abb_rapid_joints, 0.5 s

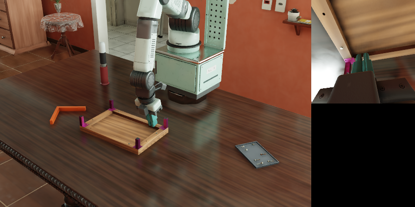R joints -16 55 1 108 4 33 8, 368 98 47, -28 -3 -96, 9 -100 0, 5. Camera 1365 983 815, -67 -58 -46, -65 76 0
MoveAbsJ [-16.5,54.8,1.1,108.2,4.4,33.2,8.1], vmax, fine, tool0;
g_MoveTo 5.3;

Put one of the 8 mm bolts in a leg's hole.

MoveAbsJ [-16.5,54.8,1.2,108.9,4.5,32.5,8.1], vmax, fine, tool0;
g_MoveTo 4.9;
